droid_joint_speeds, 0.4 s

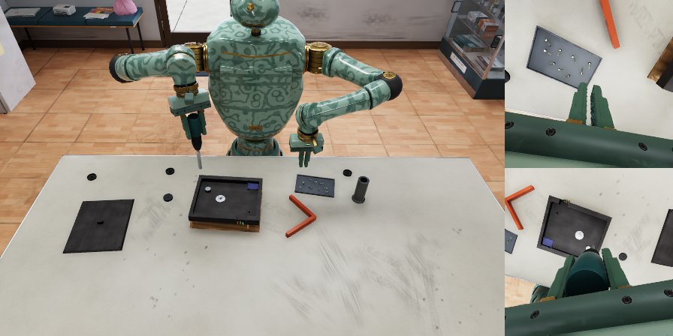R joints 119 41 -81 98 138 -118 71, 539 -180 336, 22 12 -97, 47 -88 0, 37. L joints 107 45 -102 119 -120 97 47, 441 173 126, 0 0 -100, 5 -100 0, 7. Torso joints 245. Base. Camera 1406 -3 991, -74 -1 -68, -1 100 0

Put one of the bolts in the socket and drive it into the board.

[0.00, 0.00, 0.00, 0.00, 0.00, 0.00, 0.00, 1.00, -0.14, 0.07, 0.03, 0.01, -0.11, -0.01, 0.50, 0.92, 0.000, 0.000, 0.000, 0.000]
